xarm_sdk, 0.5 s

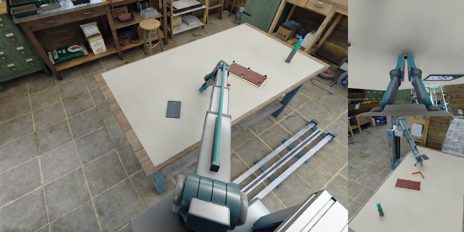R 680 -535 23, 24 43 -87, -87 50 1, 5. Base. Camera 18 130 902, 51 -33 -79, -54 -84 0
arm.set_servo_cartesian([680.5, -535.4, 23.4, 179.4, 29.7, -120.3])
arm.set_gripper_position(45)
base.move(0.0, 0.0, 0.0)

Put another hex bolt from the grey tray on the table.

arm.set_servo_cartesian([680.4, -535.2, 23.0, 179.4, 29.6, -120.3])
arm.set_gripper_position(293)
base.move(0.0, -0.1, 0.0)
